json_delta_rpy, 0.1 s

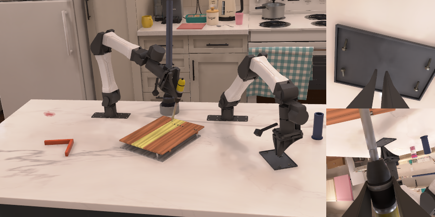R 246 90 951, 38 79 -47, -90 44 0, 32. L 462 522 793, 3 8 -100, -91 -40 -6, 11. Camera 2036 417 1634, -90 -20 -38, -19 98 -6

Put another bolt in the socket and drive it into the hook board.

{"right": {"position": {"x": -0.6, "y": -0.1, "z": -2.2}, "grip": 0.36}, "left": {"position": {"x": -5.1, "y": 3.6, "z": -1.2}, "rotation": {"roll": 0.1, "pitch": 1.0, "yaw": 1.6}}}
